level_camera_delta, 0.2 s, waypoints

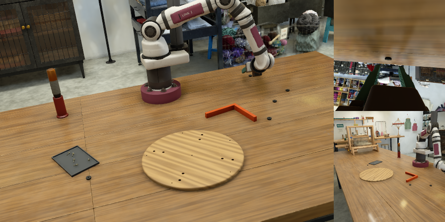R 310 604 1542, -6 47 88, -100 0 -7, 42. Camera 634, -5 45 89, 99 10 0

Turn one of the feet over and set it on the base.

R502502500501500500484
